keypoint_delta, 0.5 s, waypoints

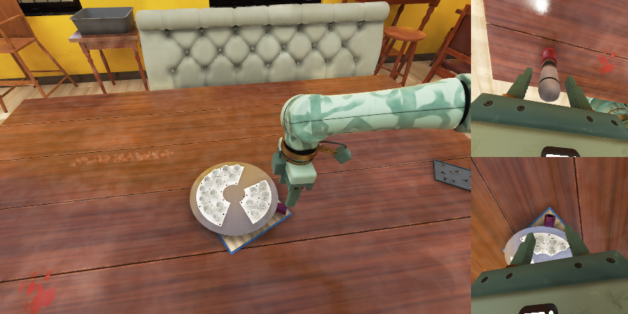R 122 441 322, 0 100 0, 9 0 -100, 55. L -616 373 92, 0 100 0, 99 0 14, 62. Base. Head -8 46. Camera 1303, 0 71 70, 100 0 0

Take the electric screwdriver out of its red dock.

R500500500 L500526499499500500499500500
